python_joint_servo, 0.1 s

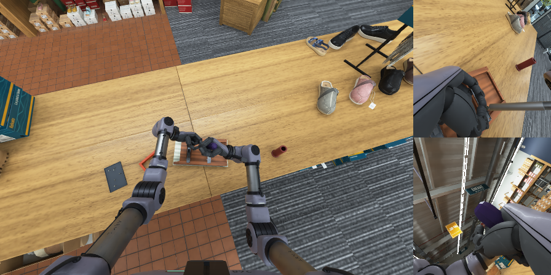R joints 2 -5 90 111 -86 -17, 370 35 1063, -53 83 19, 79 39 48, 0, tips 35 64 103, 21 39 66, 5 38 66, -11 34 62, -26 31 59. L joints 26 -4 58 51 -94 4, 455 38 869, -71 -62 -34, -69 52 50, 0, tips 15 -40 108, 21 -50 109, 5 -44 67, -12 -42 59, -27 -39 54. Torso joints 558. Base. Head 0 69. Camera 216 0 1645, 36 0 -93, 0 -100 0
right.servo_j([0.039, -0.093, 1.565, 1.933, -1.507, -0.300])
right.gripper.move(0.000)
right.move_thumb(0.035, 0.064, 0.103)
right.move_index(0.021, 0.039, 0.066)
right.move_middle(0.005, 0.038, 0.066)
right.move_ring(-0.011, 0.034, 0.062)
right.move_little(-0.026, 0.031, 0.059)
left.servo_j([0.456, -0.071, 1.017, 0.889, -1.635, 0.076])
left.gripper.move(0.000)
left.move_thumb(0.015, -0.040, 0.108)
left.move_index(0.021, -0.050, 0.109)
left.move_middle(0.005, -0.044, 0.067)
left.move_ring(-0.012, -0.042, 0.059)
left.move_little(-0.027, -0.039, 0.054)
torso.move(0.558)
base.move(0.000, 0.000, 0.000)
head.move(0.000, 1.200)

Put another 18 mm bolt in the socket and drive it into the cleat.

right.servo_j([0.039, -0.094, 1.569, 1.930, -1.507, -0.300])
right.move_thumb(0.035, 0.065, 0.102)
right.move_index(0.021, 0.045, 0.059)
right.move_middle(0.006, 0.047, 0.057)
right.move_ring(-0.010, 0.042, 0.054)
right.move_little(-0.027, 0.040, 0.048)
left.servo_j([0.343, -0.046, 1.179, 0.962, -1.540, 0.143])
left.move_thumb(0.016, -0.043, 0.107)
left.move_index(0.021, -0.048, 0.107)
left.move_little(-0.028, -0.039, 0.054)
